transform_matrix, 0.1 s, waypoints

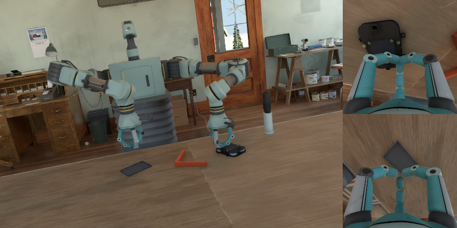R 481 -62 859, 0 0 -100, 71 -70 0, 12, tips 0 -14 133, 12 7 133, -12 7 133. L 495 301 792, 0 0 -100, 79 -61 0, 0, tips 0 8 133, 7 -4 133, -7 -4 133. Base. Camera 1581 8 1247, -97 9 -24, 13 98 -15
right matrix: 0.701 0.713 -0.004 0.481 0.713 -0.701 -0.002 -0.062 -0.004 -0.002 -1.000 0.859; gripper: 0.012; thumb: 0.000 -0.014 0.133; index: 0.012 0.007 0.133; middle: -0.012 0.007 0.133
left matrix: 0.607 0.795 -0.002 0.495 0.795 -0.607 -0.004 0.301 -0.004 0.001 -1.000 0.792; gripper: 0.000; thumb: 0.000 0.008 0.133; index: 0.007 -0.004 0.133; middle: -0.007 -0.004 0.133
base: 0.000 0.000 0.000

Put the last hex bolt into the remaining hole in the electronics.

right matrix: 0.701 0.713 0.004 0.481 0.713 -0.701 0.001 -0.062 0.004 0.002 -1.000 0.859; gripper: 0.011; thumb: 0.000 -0.014 0.132; index: 0.011 0.007 0.132; middle: -0.012 0.006 0.133
left matrix: 0.606 0.795 -0.007 0.495 0.795 -0.606 -0.011 0.301 -0.013 0.002 -1.000 0.787; thumb: 0.000 0.006 0.131; index: 0.003 -0.002 0.131; middle: -0.004 -0.002 0.131
